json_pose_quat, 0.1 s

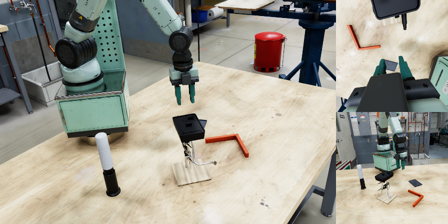R 162 355 205, 0 0 -100, 10 -99 0, 38. Camera 1174 269 727, -87 2 -49, 7 99 -9
{"arm": {"position": [0.162, 0.355, 0.205], "rotation": [0.001, -0.999, -0.051, -0.002], "gripper": 0.038}}

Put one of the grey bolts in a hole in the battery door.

{"arm": {"position": [0.121, 0.357, 0.175], "rotation": [0.001, -0.999, -0.050, 0.000]}}
